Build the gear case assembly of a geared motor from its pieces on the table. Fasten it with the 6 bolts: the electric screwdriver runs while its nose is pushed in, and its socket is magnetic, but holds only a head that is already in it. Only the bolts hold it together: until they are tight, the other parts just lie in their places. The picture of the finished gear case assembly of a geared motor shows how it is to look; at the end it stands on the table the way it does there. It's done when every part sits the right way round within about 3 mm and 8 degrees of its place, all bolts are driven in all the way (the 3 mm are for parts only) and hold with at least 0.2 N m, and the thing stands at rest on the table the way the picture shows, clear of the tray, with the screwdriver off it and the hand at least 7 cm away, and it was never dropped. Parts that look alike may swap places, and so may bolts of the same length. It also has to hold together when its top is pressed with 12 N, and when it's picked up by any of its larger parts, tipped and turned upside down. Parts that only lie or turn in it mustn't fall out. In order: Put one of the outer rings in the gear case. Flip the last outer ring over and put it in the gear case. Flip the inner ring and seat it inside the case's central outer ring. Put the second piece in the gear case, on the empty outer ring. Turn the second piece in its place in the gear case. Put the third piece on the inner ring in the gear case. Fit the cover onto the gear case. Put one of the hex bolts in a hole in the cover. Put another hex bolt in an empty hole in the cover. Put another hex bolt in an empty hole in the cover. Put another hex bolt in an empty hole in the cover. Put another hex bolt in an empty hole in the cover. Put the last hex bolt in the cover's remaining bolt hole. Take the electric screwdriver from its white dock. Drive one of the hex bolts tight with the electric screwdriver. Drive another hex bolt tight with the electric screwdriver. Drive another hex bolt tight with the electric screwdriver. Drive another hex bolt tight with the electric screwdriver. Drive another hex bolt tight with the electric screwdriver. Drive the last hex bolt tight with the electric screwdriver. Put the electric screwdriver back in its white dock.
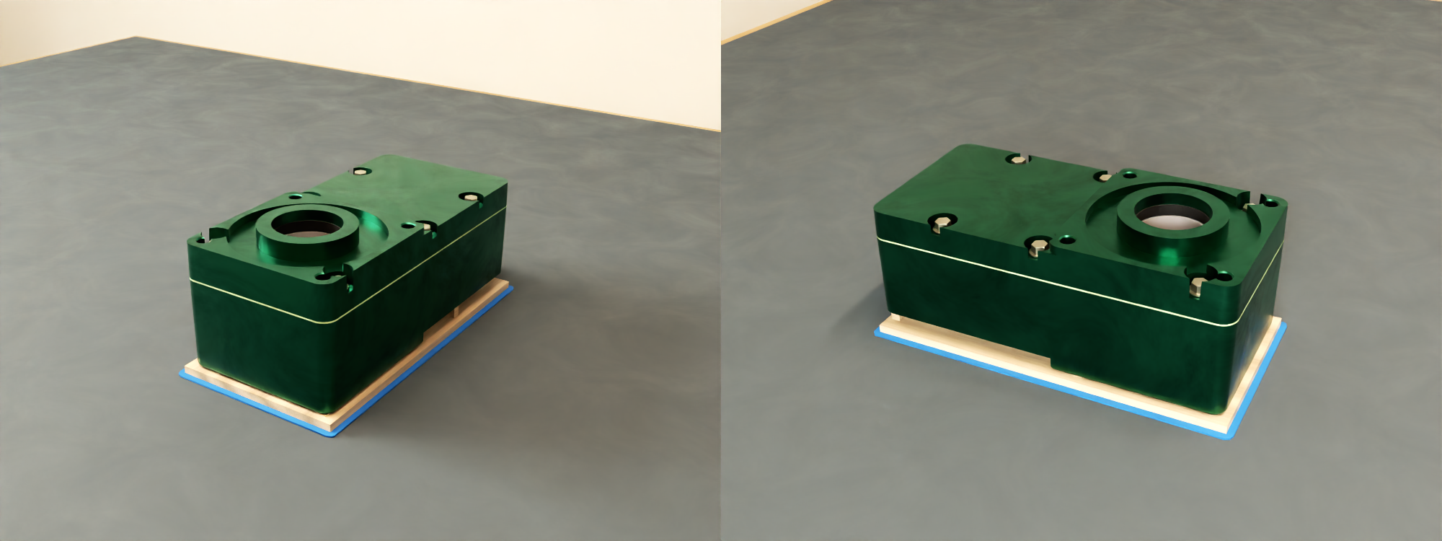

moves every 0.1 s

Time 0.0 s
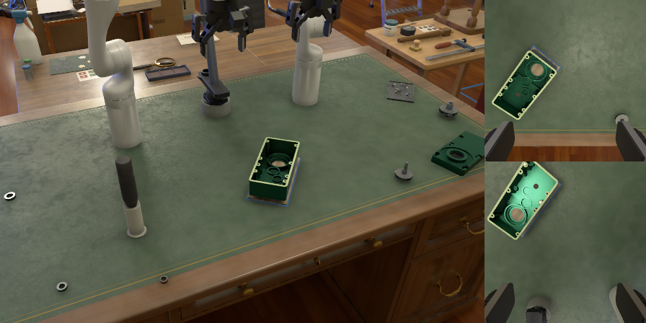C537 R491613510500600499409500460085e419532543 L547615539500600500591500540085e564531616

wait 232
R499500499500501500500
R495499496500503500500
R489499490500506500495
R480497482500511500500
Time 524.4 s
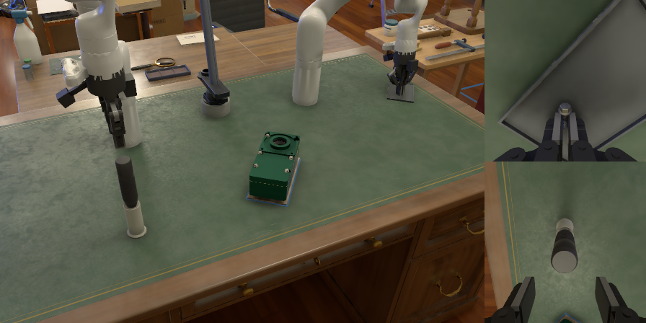C537 R435635454499600500460500591054e413535527 L649703632506599488589500545004e625554611

L502493496
L505496493
L504502494
L502506497
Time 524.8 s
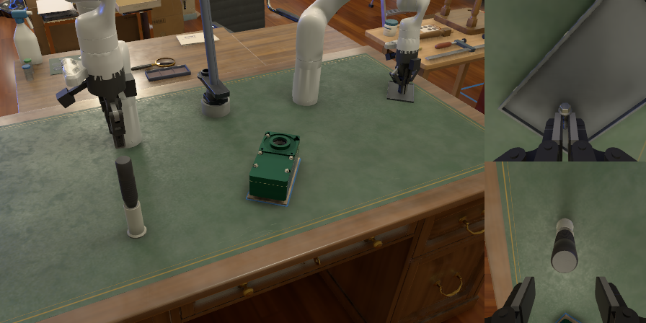C537 R435635454499600500460500591054e413535527 L651702630506599488589500545004e623553609

L500507500
L500504501500500500505
hold
hold
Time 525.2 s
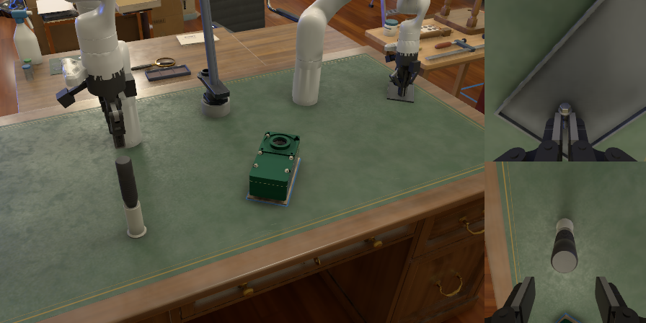C537 R435635454499600500460500591054e412535527 L651703630506599488589501545008e625554609

hold
hold
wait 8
L501498500
L500494501500500500505
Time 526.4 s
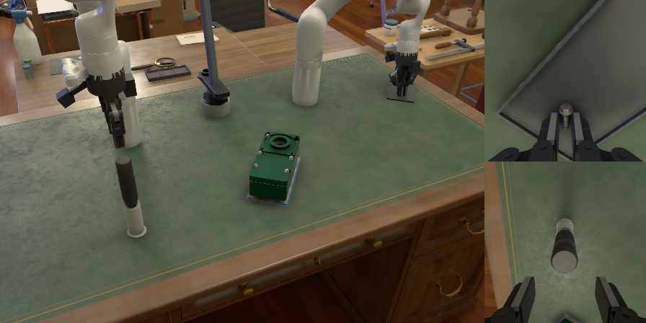C537 R435635454499600500460500591054e413535527 L651703630505599488589501545011e625554609

L499486502500498499500
L496479505499495499503
L494477508498491499500
L493479510498489499500
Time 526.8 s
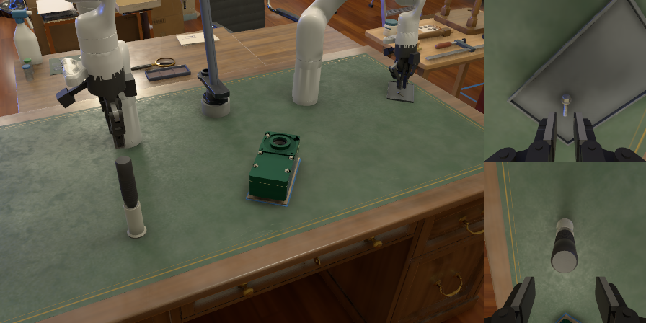C537 R435635454499600500460500591054e412535527 L649696632508599487586500551013e618549610

L494484508498490500500
L497490506499494500500
L498496503500497500500
hold
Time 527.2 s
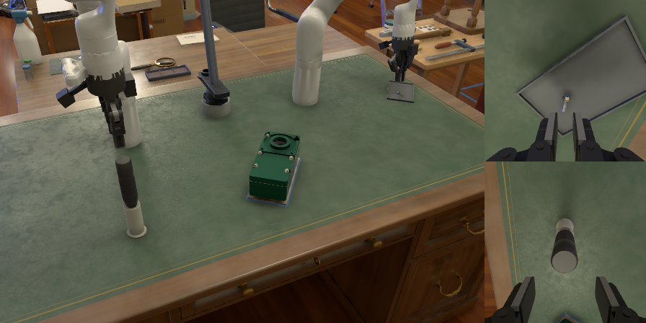C537 R435635454499600500460500591054e412535527 L647691634510599486580500560014e613546611

L500500500500500500504
hold
hold
hold
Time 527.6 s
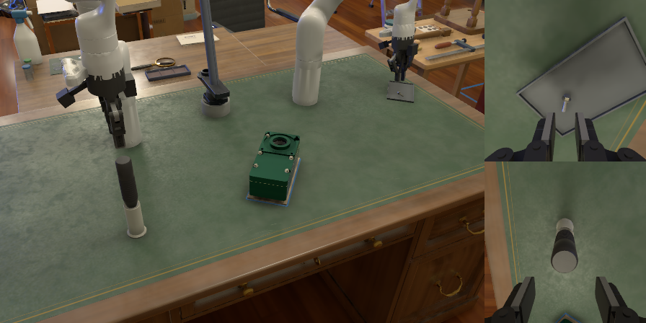C537 R435635454499600500460500591054e413535527 L647691634510599486580500560018e613546611

L500500500500500500497
hold
hold
hold
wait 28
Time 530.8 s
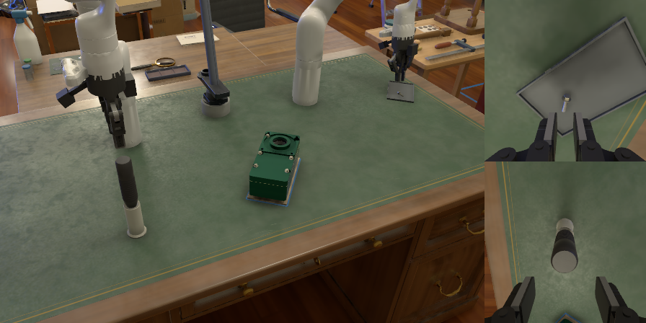C537 R435635454499600500460500591054e413535527 L647691634510599486580500560015e613546611

L500502500500501500500
L501505501500504500500
L501513503500508500500
L502521504500513500500
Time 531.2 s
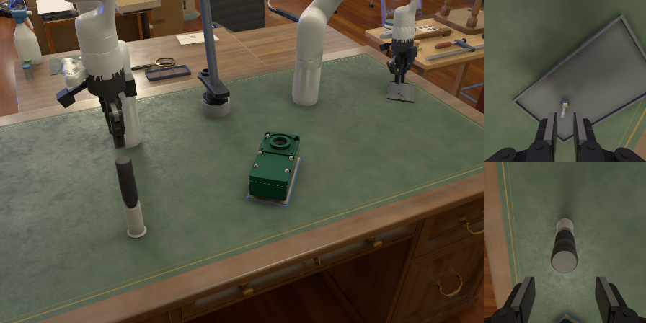C537 R435635454499600500460500591054e413535527 L648695635509599486585500553015e616548612

L500524504500513500500
L500520503500507500500
L499515501500502500500
L500509500
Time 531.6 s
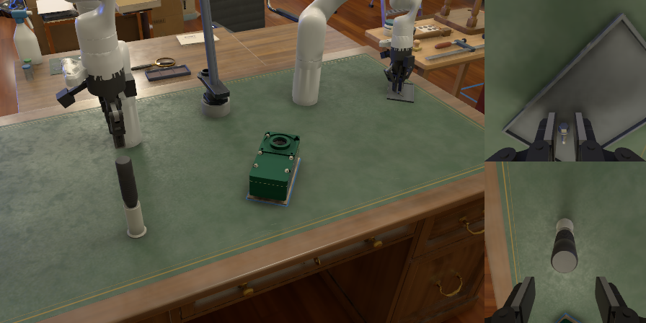C537 R435635454499600500460500591054e412535527 L648703636507599485590501544015e624553617

L500505500
L500502501
hold
hold
L500501500500500500493
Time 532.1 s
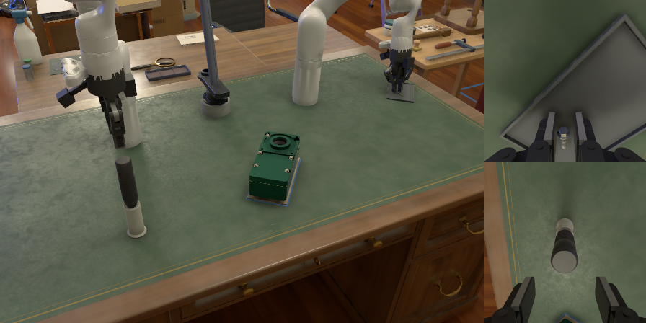C537 R435635454499600500460500591054e413535527 L648703636507599485590500544015e625554617

L500501500500500500493
L500501500500500500493
hold
hold
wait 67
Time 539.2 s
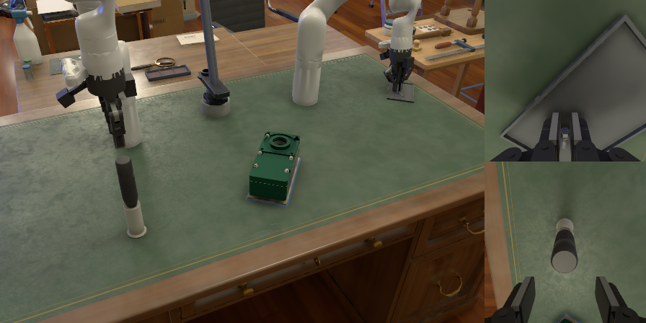C537 R435635454499600500460500591054e413535527 L648703636507599484590500544008e625554618

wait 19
L500498499
L499492499500501500500
L498485497500505500500
L495481493500513501500
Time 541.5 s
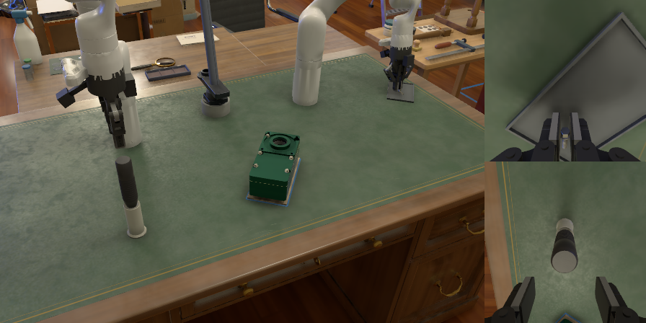C537 R435635454499600500460500591054e412535527 L647700636507599484591500542008e622552616

L490483486500523503500
L485488478500533504500
L481494471498541504500
L480496466496546504500
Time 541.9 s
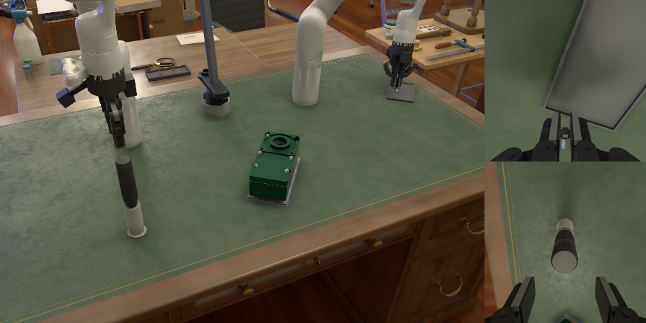C537 R435635454499600500460500591054e413535527 L642695627495598483600505498008e617548612

L480497464494547504500
L478497460492547504500
L476498459490546504500
L474497458488545503500
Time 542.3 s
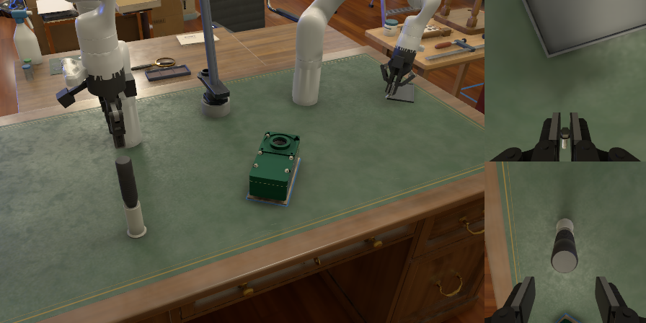C537 R435635454499600500460500591054e413535527 L632693611477596482575505434008e616548609

L473497457486544503500
L471496456484542503500
L469495456483541503500
L469494457481539503500
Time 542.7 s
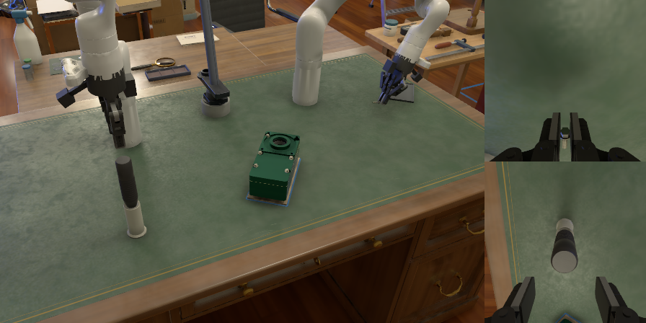C537 R435635454499600500460500591054e413535527 L621692592462590481522488403008e616549607

L468495458480537503500
L468496460479535502500
L467496461478533502500
L466495462477532502500
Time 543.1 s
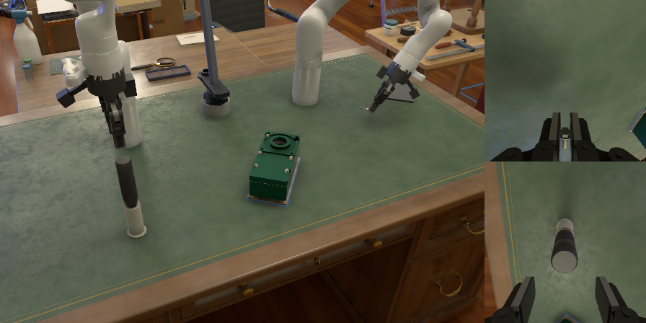C537 R435635454499600500460500591054e413535527 L607690575448583480471460413008e620552605

L466493464476531502500
L464491465475530502500
L464490467475529502500
L464489468474527502500
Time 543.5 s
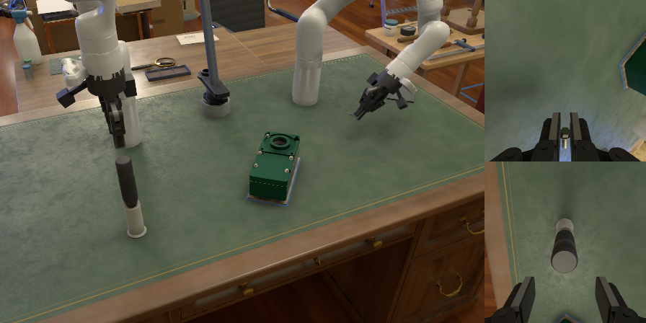C537 R435635454499600500460500591054e413535527 L592687560436574479440435453008e625556604

L465488470473526502500
L465488472472525503500
L465488473472524502500
L467488474471522502500
